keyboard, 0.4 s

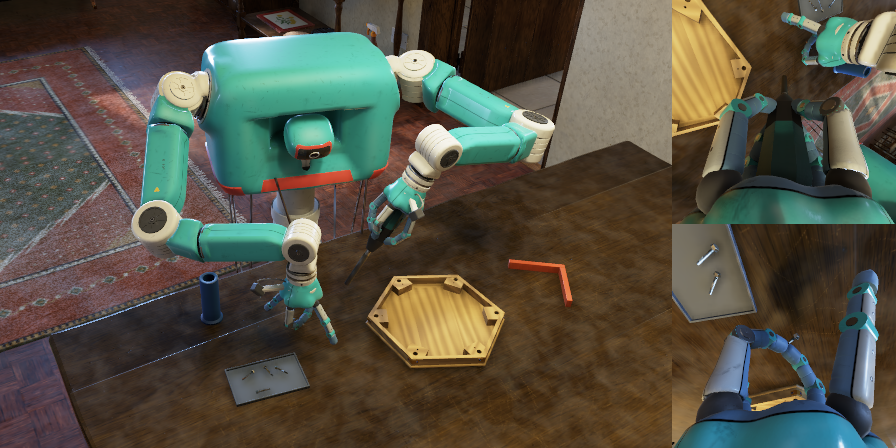R -33 1055 1112, 0 100 -1, 55 0 83, 0, tips 0 -4 110, 85 0 118, 0 5 110, -81 0 119. L 125 871 1191, -45 89 -9, -57 -36 -73, 26, tips 0 20 122, 20 0 122, 0 -20 122, -20 0 122. Base. Camera 1104, 2 58 81, 100 -4 0

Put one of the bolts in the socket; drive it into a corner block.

R> a65 r31 s44 q28 thumb 0 -1 1 index -2 0 0 middle 0 3 2 ring 0 0 -1 L> a39 f5 s23 k2 q6 j15 x15 index 0 0 1 middle 0 0 1 ring 0 0 1
